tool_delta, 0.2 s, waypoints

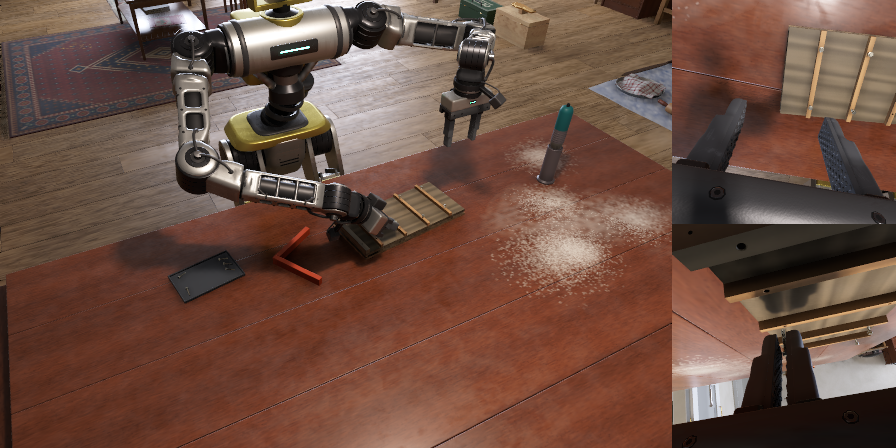R 127 825 966, 63 66 41, -54 0 84, 6. L 297 681 1117, 0 100 0, -90 0 -43, 60. Base. Camera 880, 0 65 76, 100 1 0

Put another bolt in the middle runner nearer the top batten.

R492501516500500500494 L500500500 B500500500
